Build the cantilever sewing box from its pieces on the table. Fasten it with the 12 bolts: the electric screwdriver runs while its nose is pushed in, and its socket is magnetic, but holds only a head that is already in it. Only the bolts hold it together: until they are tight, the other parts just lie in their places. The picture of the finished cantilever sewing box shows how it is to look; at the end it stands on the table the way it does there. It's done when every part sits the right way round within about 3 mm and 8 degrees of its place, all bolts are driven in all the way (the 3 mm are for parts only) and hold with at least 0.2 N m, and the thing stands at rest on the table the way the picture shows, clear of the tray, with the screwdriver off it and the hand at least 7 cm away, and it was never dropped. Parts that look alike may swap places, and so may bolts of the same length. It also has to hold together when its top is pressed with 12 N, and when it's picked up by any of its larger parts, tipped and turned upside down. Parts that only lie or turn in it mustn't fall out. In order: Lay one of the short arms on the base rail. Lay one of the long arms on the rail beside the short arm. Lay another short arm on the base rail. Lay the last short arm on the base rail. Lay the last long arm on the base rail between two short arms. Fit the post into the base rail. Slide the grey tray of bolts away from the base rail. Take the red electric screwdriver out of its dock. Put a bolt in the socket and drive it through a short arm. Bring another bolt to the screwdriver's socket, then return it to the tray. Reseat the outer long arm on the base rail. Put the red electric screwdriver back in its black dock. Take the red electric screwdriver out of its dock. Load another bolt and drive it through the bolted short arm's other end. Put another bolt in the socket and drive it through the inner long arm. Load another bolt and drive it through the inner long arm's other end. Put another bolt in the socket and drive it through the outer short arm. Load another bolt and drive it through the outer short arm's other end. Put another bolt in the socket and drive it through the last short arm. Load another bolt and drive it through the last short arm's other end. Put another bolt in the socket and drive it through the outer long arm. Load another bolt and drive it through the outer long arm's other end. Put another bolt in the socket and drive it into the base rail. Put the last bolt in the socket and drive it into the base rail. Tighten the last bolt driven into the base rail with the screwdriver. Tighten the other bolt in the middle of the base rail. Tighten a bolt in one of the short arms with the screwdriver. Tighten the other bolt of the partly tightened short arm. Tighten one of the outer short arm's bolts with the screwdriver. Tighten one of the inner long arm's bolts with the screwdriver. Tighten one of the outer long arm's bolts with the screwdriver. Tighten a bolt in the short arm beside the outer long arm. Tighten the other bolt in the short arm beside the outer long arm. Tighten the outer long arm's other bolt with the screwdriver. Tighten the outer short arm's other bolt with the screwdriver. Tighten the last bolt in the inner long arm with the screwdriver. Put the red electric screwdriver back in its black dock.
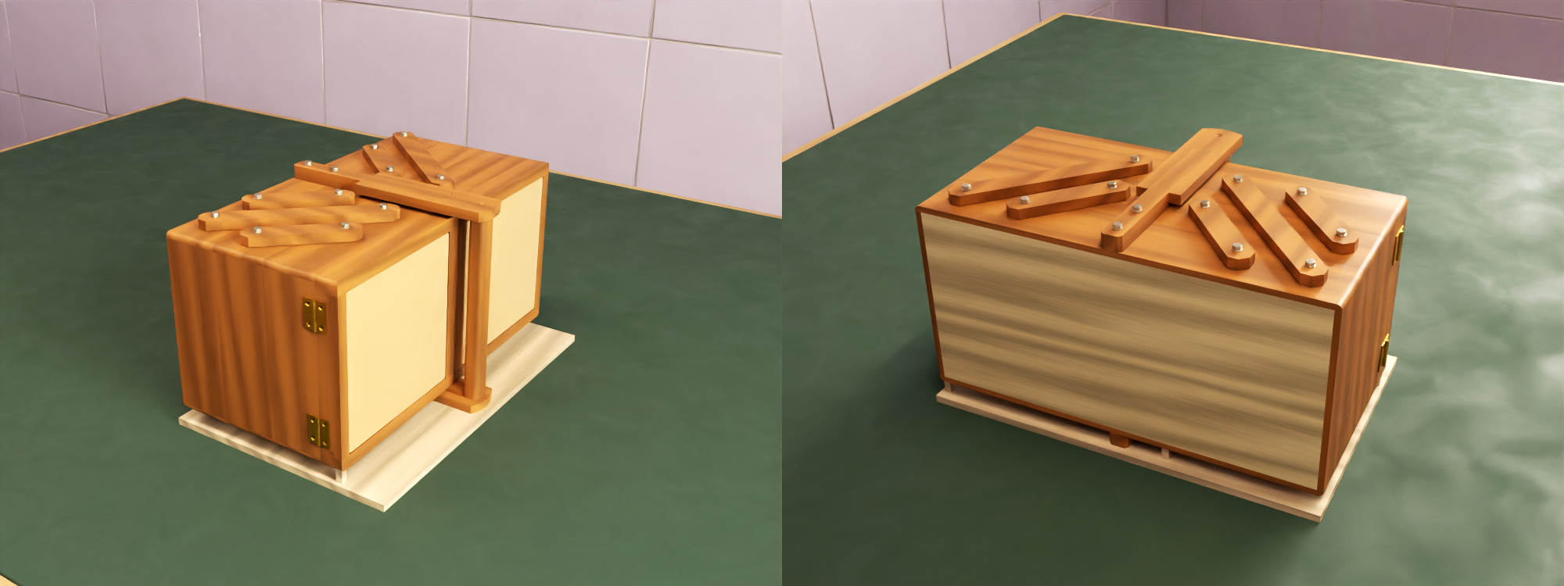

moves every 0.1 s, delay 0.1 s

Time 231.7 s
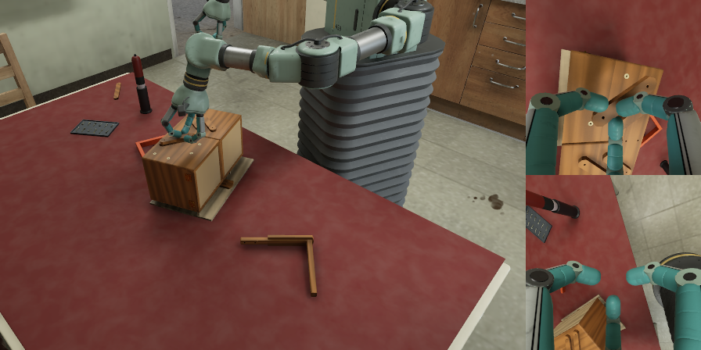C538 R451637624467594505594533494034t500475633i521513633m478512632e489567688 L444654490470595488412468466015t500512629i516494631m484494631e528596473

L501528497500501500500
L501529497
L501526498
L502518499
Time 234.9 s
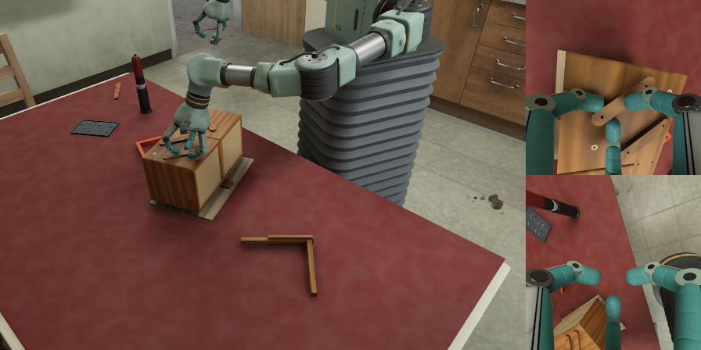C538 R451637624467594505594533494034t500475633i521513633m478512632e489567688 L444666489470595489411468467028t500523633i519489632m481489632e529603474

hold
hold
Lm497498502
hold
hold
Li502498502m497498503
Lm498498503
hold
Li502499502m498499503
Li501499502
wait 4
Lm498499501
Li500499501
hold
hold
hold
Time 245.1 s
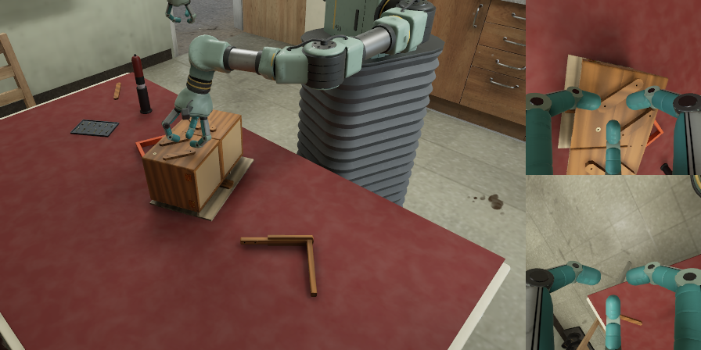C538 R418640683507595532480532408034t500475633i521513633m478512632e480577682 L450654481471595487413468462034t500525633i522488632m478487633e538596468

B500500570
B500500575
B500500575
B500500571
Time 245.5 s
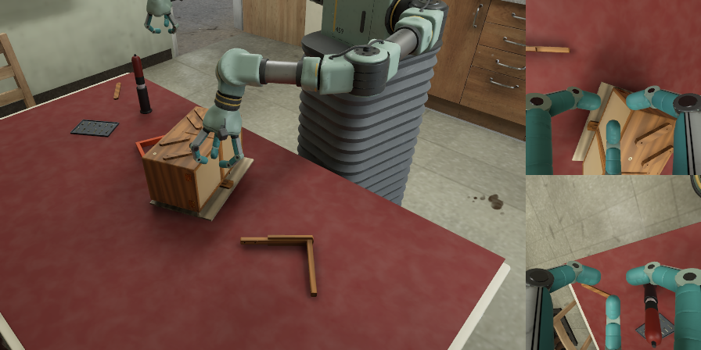C538 R403639648501595533498533406034t500475633i521513633m478512632e463577659 L473654456474595481422468446034t500525633i522488632m478487633e563596461

B500500563
B500500550
B500500535
B500500517
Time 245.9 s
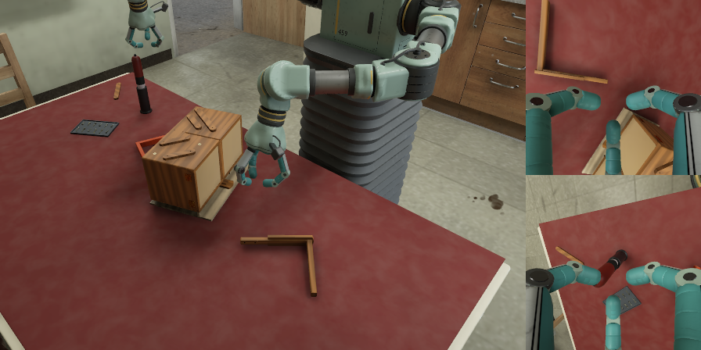C538 R396639619496594533512533406034t500475633i521513633m478512632e455577643 L494654440477595478431468435034t500525633i522488632m478487633e579596459

B500496505
B501488499
B502476500
L499498502500500500500 B502465500
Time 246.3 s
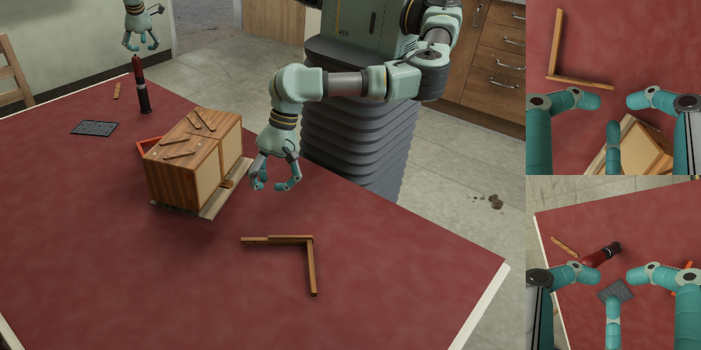C538 R395639614494594533515533407034t500475633i521513633m478512632e452577640 L498654438477595477434468432034t500525633i522488632m478487633e581596460

L497499503 B502455500
B503448500
L500498503 B504442500
B504438500
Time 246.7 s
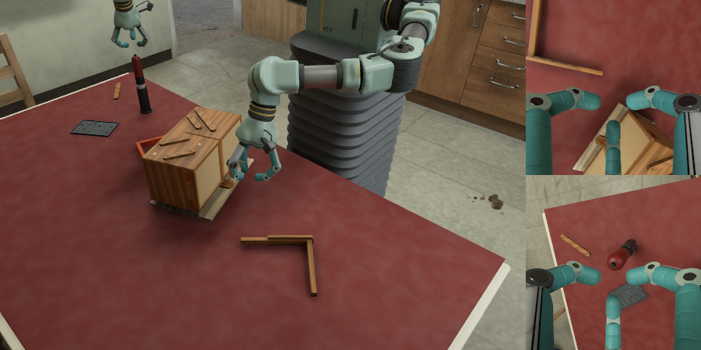C538 R381639625495594532515533407034t500475633i521513633m478512632e440577650 L485654449477595477434468432034t500525633i522488632m478487633e569596471

B503436500
B503437501
B504439501
B504443500
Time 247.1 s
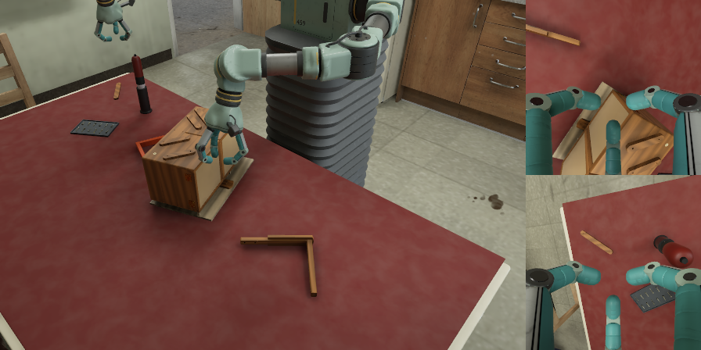C538 R360640644495595532516532407034t500475633i521513633m478512632e416577670 L464654468478595477434468432034t500525633i522488632m478487633e546596491

B503450500
B502458500
B502468500
B501479500
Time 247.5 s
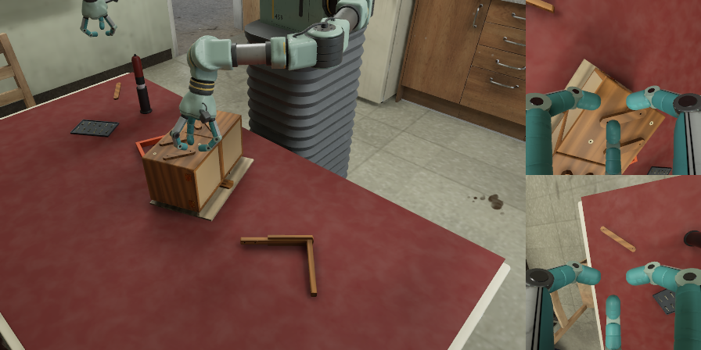C538 R346640655495595532516532407034t500475633i521513633m478512632e405577680 L450654479478595477434468432034t500525633i522488632m478487633e535596500

B501491500
hold
hold
hold
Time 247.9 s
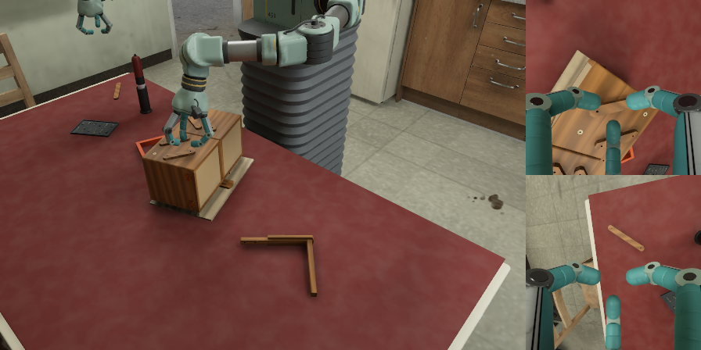C538 R342639658495595532516533407034t500475633i521513633m478512632e401576683 L446654482478595477434468432034t500525633i522488632m478487633e531596503

hold
hold
hold
hold
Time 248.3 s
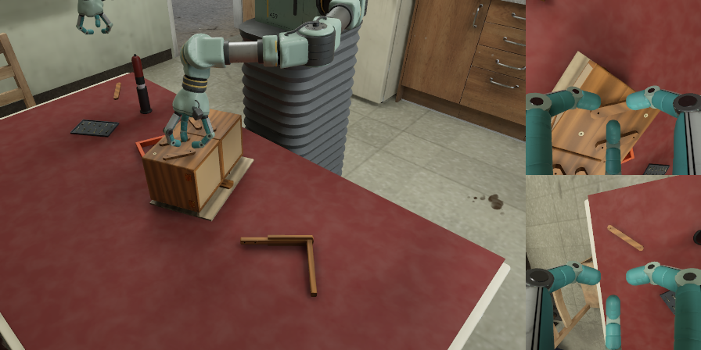C538 R342640658495595532516533407034t500475633i521513633m478512632e401577683 L446654482478595477434468432034t500525633i522488632m478487633e530596504

hold
hold
hold
hold
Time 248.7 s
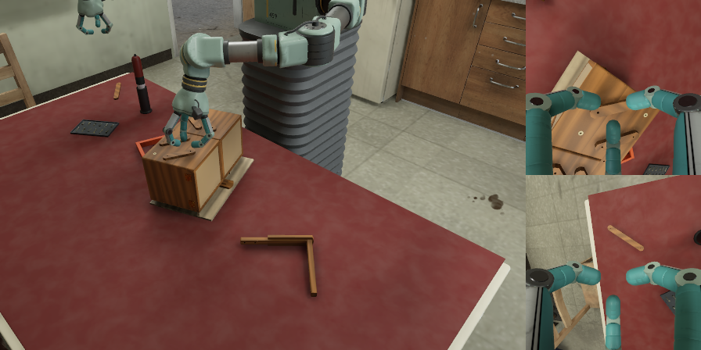C538 R342639658495595532516533407034t500475633i521513633m478512632e401577683 L446654482478595477434468432034t500525633i522488632m478487633e530596503

hold
hold
hold
hold
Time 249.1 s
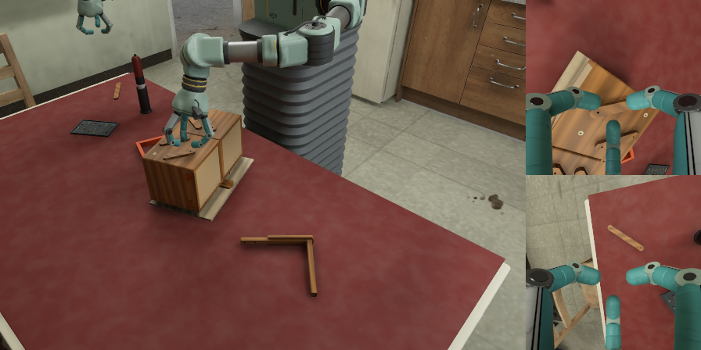C538 R342640658495595532516533407034t500475633i521513633m478512632e401577683 L446654482478595477434468432034t500525633i522488632m478487633e530596503

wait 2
R502500500
R502506500
R501515500
R501529499
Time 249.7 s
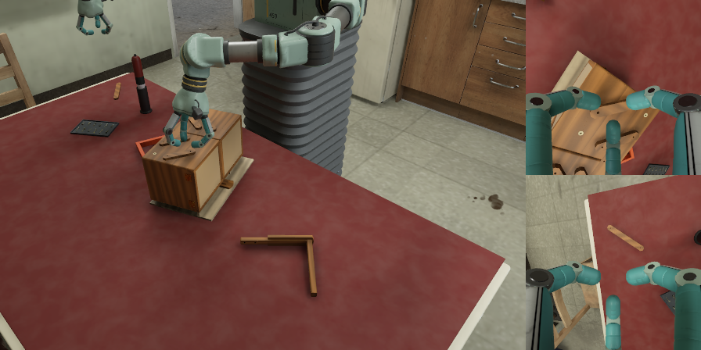C538 R342640658495595532516533407034t500475633i521513633m478512632e401577683 L446654482478595477434468432034t500525633i522488632m478487633e530596503

R501541499500499501500
R500552498501499501500
R501558498
R502561498
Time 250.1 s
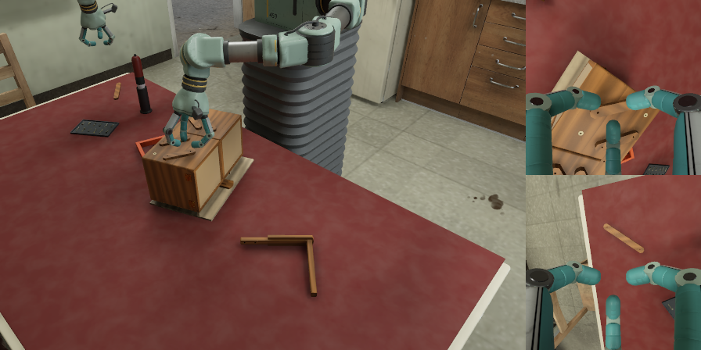C538 R342653658494594533516533407034t500475633i521513633m478512632e400582683 L446654482478595477434468432034t500525633i522488632m478487633e530596503

R503562498
R503560499499500500500
R503554499
R502543499
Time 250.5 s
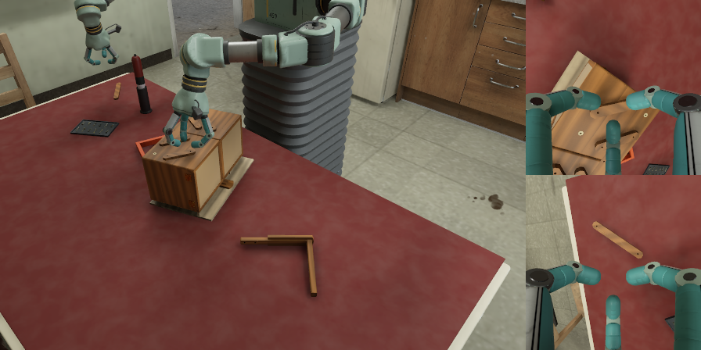C538 R342672657494594533516534407034t500475633i521513633m478512632e398592679 L446654482478595477434468432034t500525633i522488632m478487633e530596503

R502530498
R502517499
hold
hold
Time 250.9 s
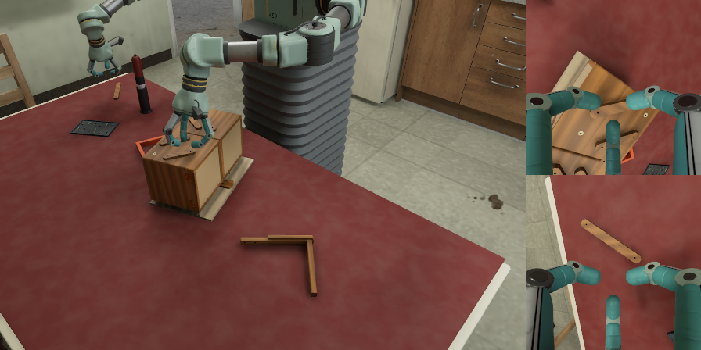C538 R342681656494594533516533407034t500475633i521513633m478512632e398598677 L446654482478595477434468432034t500525633i522488632m478487633e530596503

hold
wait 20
R502499501
R503508502
R505520504
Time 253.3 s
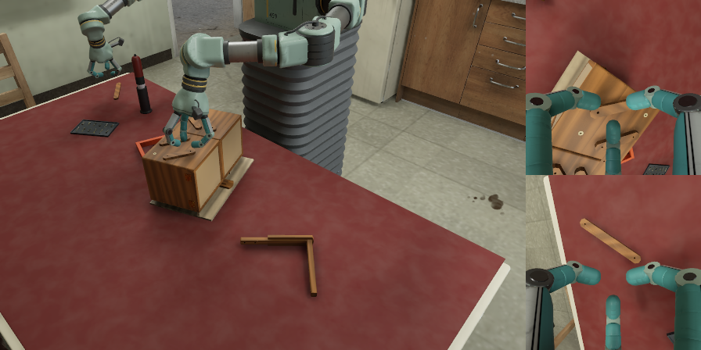C538 R342682656494594533516533407034t500475633i521513633m478512632e398599677 L446654482478595477434468432034t500525633i522488632m478487633e530596503

R507537507
R509551509
R509555509
R508553508
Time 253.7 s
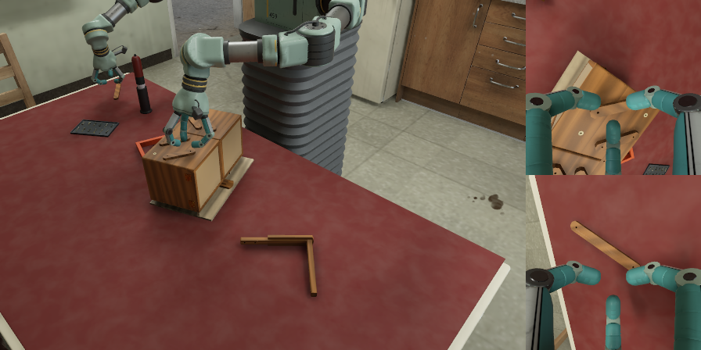C538 R343693658494594533516533407034t500475633i521513633m478512632e398604676 L446654482478595477434468432034t500525633i522488632m478487633e530596503

R506541506499501501500
R504530503
R503519502t500502499i497498498m503498498
R502512500t500504498i494496497m506496497
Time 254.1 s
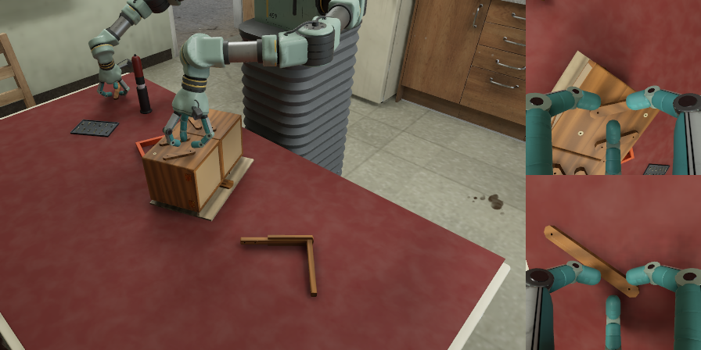C538 R345706660494594532516533407034t500475633i521513633m478512632e399612673 L446654482478595477434468432034t500525633i522488632m478487633e530596503

R502506500t500506497i491495495m509495495
Rt500499501i502501502m499501502
Rm496503503
Rt500500502i503502503m497503503
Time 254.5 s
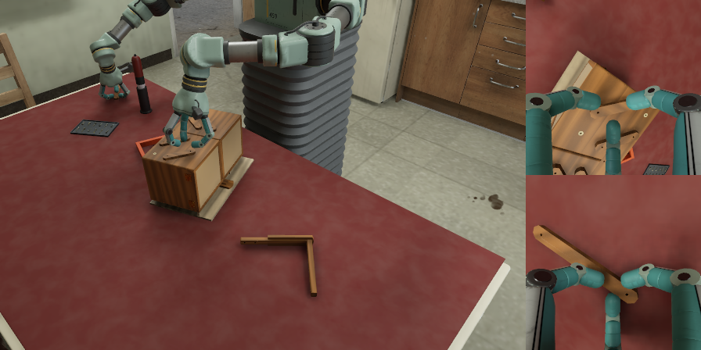C538 R345709660494595532515533407025t500479631i517509630m483509631e400615672 L446654482478595477434468432034t500525633i522488632m478487633e530596503

Rt500501500i499500501m501500501
R502500500t500504498i495497498m505497498
Rt500506497i491495496m509495496
Rt500505498i494497497m506497497
Ri493498497m507497497
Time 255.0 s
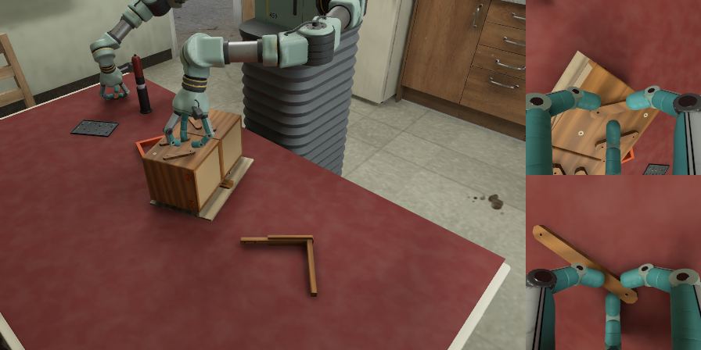C538 R345709660494595532515532407021t500481631i516508631m484508631e400615672 L446654482478595477434468432034t500525633i522488632m478487633e530596503

Rt500502499i493498497
hold
Rm508498496
R502499500
